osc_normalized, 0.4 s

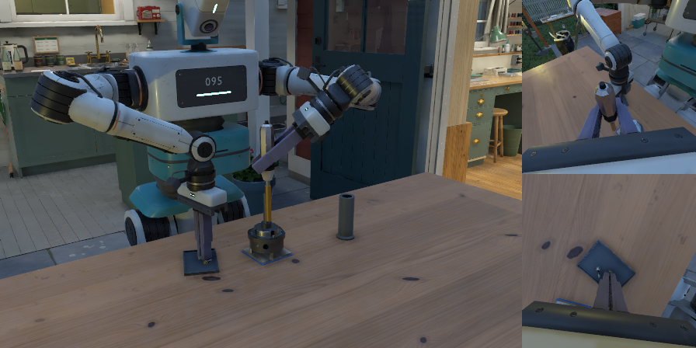R 342 -142 15, 0 0 -100, -98 -18 0, 3. L 445 -51 242, -39 -66 -64, -86 50 0, 30. Base. Camera 1305 -593 540, -81 51 -30, 54 84 -1

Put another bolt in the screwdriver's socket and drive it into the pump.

[0.011, 0.015, 0.105, 0.076, 0.031, 0.198, 0.95, 0.000, 0.000, 0.000, 0.000, 0.000, 0.000, 0.99, 0.000, 0.000, 0.000]
